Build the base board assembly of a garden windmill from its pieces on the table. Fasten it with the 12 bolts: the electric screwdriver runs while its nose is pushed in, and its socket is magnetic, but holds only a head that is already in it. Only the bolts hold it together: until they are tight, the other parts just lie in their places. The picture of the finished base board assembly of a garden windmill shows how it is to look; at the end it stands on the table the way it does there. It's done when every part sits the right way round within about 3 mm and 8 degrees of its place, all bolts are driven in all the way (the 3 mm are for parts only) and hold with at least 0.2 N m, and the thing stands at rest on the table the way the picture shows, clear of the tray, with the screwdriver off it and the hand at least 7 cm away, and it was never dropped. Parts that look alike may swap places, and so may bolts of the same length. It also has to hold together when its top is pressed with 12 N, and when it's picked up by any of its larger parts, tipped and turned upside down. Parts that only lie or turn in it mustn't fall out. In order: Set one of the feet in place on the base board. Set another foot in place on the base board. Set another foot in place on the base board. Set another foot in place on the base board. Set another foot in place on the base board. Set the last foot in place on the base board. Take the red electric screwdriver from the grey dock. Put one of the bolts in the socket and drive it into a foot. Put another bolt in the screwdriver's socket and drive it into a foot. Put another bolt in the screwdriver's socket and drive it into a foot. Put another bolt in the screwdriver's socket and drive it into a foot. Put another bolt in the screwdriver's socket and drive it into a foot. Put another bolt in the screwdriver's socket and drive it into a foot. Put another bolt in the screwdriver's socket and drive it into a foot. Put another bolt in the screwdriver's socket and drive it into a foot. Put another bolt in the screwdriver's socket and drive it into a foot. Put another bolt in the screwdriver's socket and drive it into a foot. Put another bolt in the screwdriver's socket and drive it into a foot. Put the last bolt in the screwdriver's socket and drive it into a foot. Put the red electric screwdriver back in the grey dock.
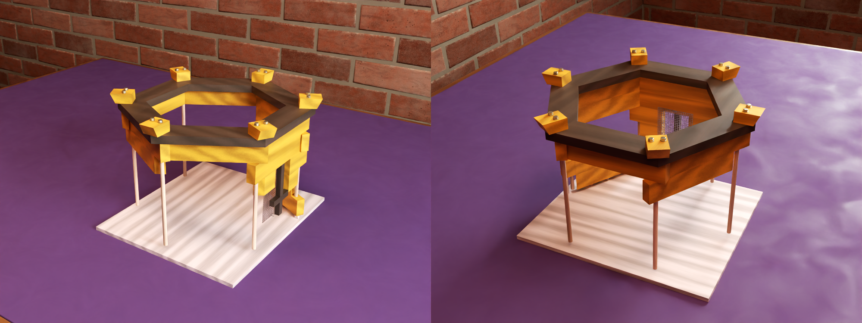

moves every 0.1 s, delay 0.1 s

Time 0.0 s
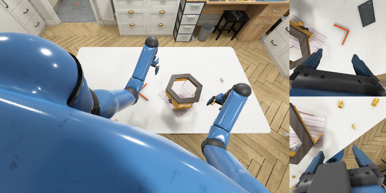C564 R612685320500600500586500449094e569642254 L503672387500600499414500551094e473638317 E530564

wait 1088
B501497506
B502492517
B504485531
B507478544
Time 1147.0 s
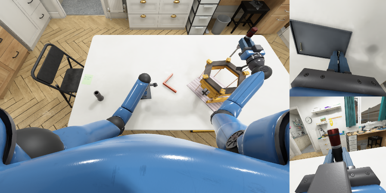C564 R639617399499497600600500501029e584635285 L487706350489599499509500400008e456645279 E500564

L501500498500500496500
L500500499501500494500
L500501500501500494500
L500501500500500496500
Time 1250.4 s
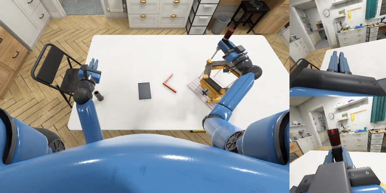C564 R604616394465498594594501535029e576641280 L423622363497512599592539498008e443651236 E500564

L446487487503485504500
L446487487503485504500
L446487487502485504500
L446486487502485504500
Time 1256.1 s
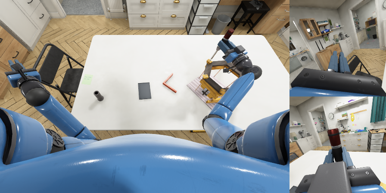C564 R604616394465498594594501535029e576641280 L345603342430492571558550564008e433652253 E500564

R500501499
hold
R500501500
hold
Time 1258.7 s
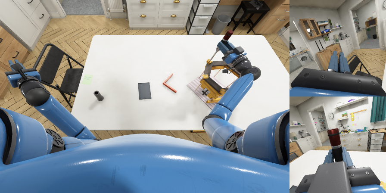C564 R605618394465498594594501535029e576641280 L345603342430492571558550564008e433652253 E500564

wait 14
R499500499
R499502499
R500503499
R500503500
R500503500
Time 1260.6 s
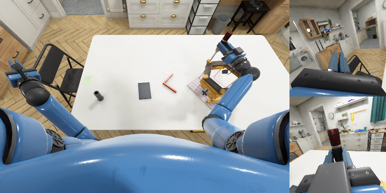C564 R604619394465498594594501535029e575641280 L345603342430492571558550564008e433652253 E500564

R500503500
R500502500
R500502500
R500503500
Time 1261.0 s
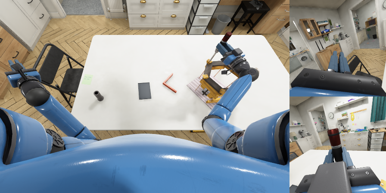C564 R605621394465498593594501535029e575641280 L345603342430492571558550564008e433652253 E500564

R500503499
R500505499
R501506500
R501506501
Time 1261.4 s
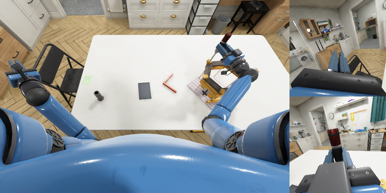C564 R605621394465497594594501535029e575641280 L345603343430492571558550564008e433652254 E500564

hold
R500505501
hold
hold
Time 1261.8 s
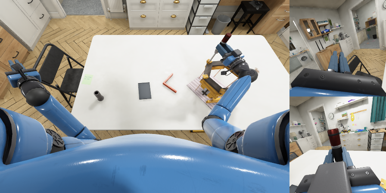C564 R605622394465497593594501535029e576641280 L345603343430492571558550564008e434652254 E500564

R500505500
hold
R501505501
hold
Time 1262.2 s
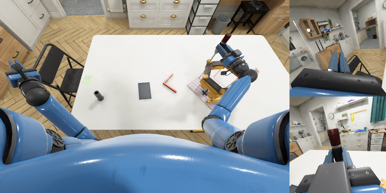C564 R605622394465497593594500535029e575641280 L345603343430492571558550564008e434652254 E500564

hold
hold
R500505501
hold
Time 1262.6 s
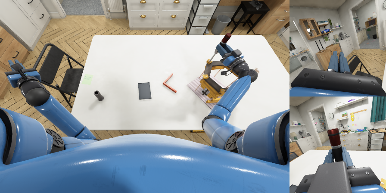C564 R605622394465497593593501535029e576641280 L345603343430492571558550564008e434652254 E500564

R501505501
hold
hold
R501505501
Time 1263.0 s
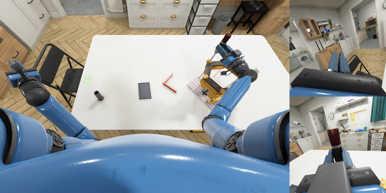C564 R605622394464497593593501536029e576641280 L345603343430492571558550564008e434652254 E500564

hold
R500505501
hold
R501506501
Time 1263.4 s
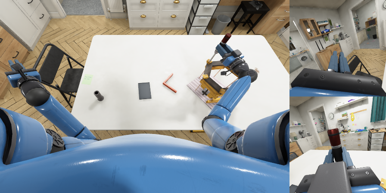C564 R605623394465497593593501536029e576641280 L345603343430492571558550564008e434652254 E500564

R501506500
hold
hold
R500505501
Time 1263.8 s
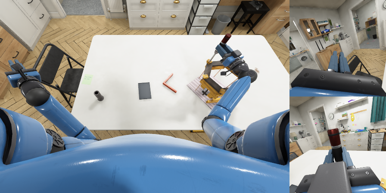C564 R605623394465497593593501536029e575641280 L345603343430492571558550564008e434652254 E500564

hold
R500506501
hold
hold
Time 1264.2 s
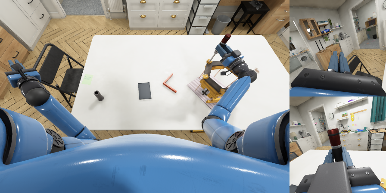C564 R605623394465497593593501535029e575641280 L345603343430492571558550564008e434652254 E500564

hold
hold
R501506501
hold
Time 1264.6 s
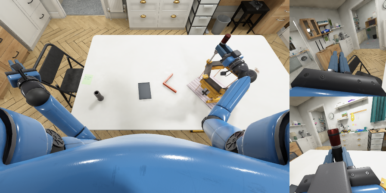C564 R605623394465497593594501535029e575642280 L345603343430492571558550564008e434652254 E500564

hold
hold
hold
hold
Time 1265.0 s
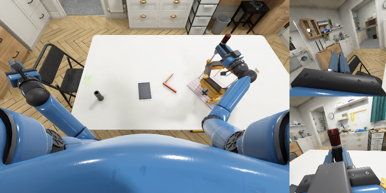C564 R605623394465497593593501536029e575641280 L345603343430492571558550564008e434652254 E500564

R500506501
hold
hold
R500506501
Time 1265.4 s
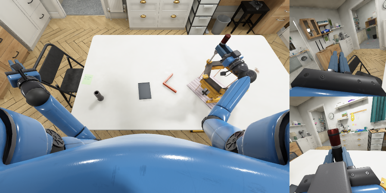C564 R605623394465497593593501535029e575642280 L345603343430492571558550564008e434652254 E500564

hold
hold
hold
hold
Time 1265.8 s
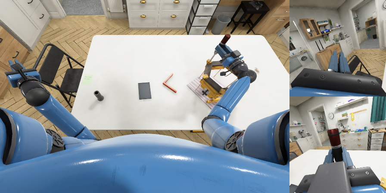C564 R605624394465497593594501535029e575642280 L345603343430492571558550564008e434652254 E500564

hold
hold
hold
R501505501
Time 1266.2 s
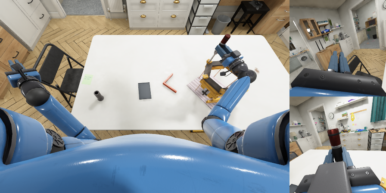C564 R605624394464497593593500536029e575641280 L345603343430492571558550564008e434652254 E500564

hold
hold
hold
hold
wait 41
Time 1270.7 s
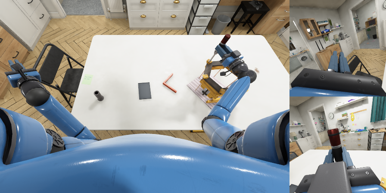C564 R605624394465497593593501536029e575642280 L345603343430492571558550564008e434652254 E500564

hold
hold
hold
hold
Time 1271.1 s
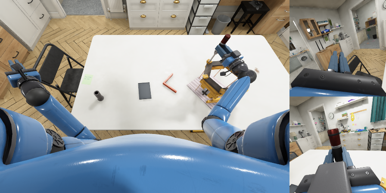C564 R605624394465497593593501535029e575642280 L345603343430492571558550564008e434652254 E500564

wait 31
R500503501500498499500
R500502501500497499500
R500502501499497500500
R500500500499497500500
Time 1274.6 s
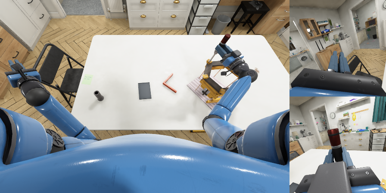C564 R605623394462497592592500538029e576641280 L345603343430492571558550564008e433652254 E500564

R500497500
R500494500
R499488499
R499485498
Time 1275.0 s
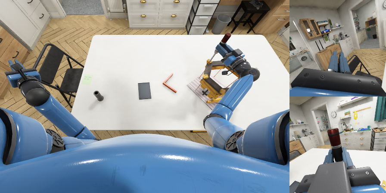C564 R604622393460498592592501540029e577640280 L345603342430492571558550564008e433651253 E500564

R499490498
R497493499501499500500
R490495498
R481496496501497500500
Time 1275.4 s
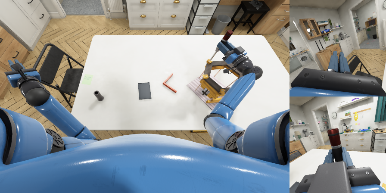C564 R604618393459498591591500541029e577640281 L345603342430492571558550564008e433652254 E500564

R469497493501495501500
R459499491501494501500
R453502489501493500500
R450503489501492500500
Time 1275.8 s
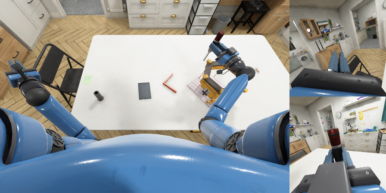C564 R591617391454497589589501546029e572643278 L345603342430492571558550564008e433651253 E500564

R449504489501492501500
R448505488500493501500
R448504486500493500500
R449504486501492500500
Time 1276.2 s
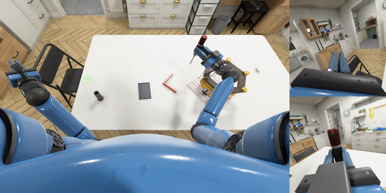C564 R569619386444496583583501556029e563647272 L345603342430492571558550564008e433651253 E500564

R449505487501492501500
R449506488501492501500
R449507488500492500500
R450507488500492500500
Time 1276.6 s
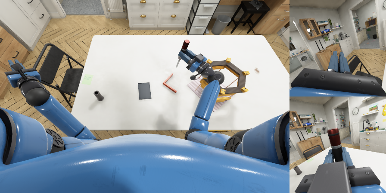C564 R546622380435495576576501565029e555650266 L345603342430492571558550564008e433652254 E500564

R450506486500493500500
R450506485500493500500
R449505487501492501500
R448505489501492501500
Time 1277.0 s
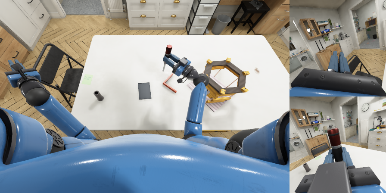C564 R521625374426495568568501574029e550651260 L345603342430492570558550564008e433652254 E500564

R448506489500492500500
R450505488500492500500
R451505487500493500500
R451505486500493500500
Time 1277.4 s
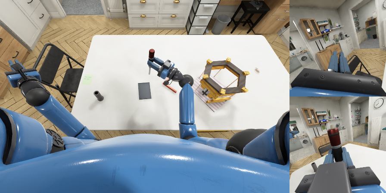C564 R498628369419495558558501581029e548651258 L345603342430492571558550564008e433652253 E500564

R450504486500493500500
R450504488500492500500
R451505489500492500500
R451505489500493500500
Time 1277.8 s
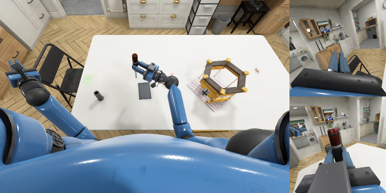C564 R476630363413495549549501587029e545651259 L345603342430492570558550564008e433652254 E500564

R451505487500493499500
R450505486500493499500
R450506487500492500500
R450506489500492500500
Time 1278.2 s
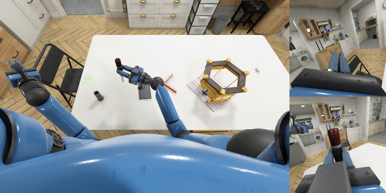C564 R454633358408496539539501592029e541650262 L345603342430492570558550564008e433652254 E500564

R450506489500493499500
R450506489500493499500
R449505489500493499500
R450505489500493499500
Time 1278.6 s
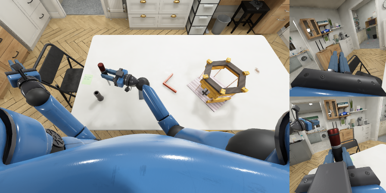C564 R432636352404496529529501596029e533648269 L345603342430492570558550564008e433652253 E500564

R452505489500493499500
R457507490500494499500
R466509492500495500500
R477512494500496500500
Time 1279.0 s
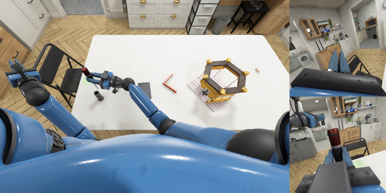C564 R413639348402498520520500598029e523644276 L345603342430492570558550564008e433652253 E500564

R489513497
R497513499
R500510500
R500506500
